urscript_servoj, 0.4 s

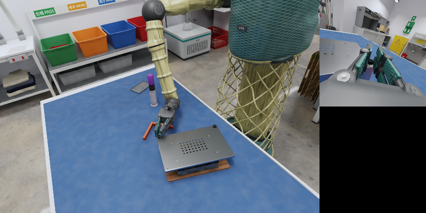R joints 96 4 20 96 145 -78 -16, 823 57 125, 82 58 0, 58 -82 0, 15. Torso joints 771. Base. Camera 1188 669 831, -42 -67 -61, -80 59 -9
servoj([1.6668, 0.0639, 0.3515, 1.6669, 2.5297, -1.3565, -0.2830])
rq_move(221)
set_torso([0.771])
set_base([0.000, 0.000, 0.0000])

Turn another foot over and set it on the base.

servoj([1.6595, 0.0633, 0.3515, 1.6626, 2.5279, -1.3591, -0.2845])
rq_move(255)
set_base([0.000, 0.000, 0.0002])
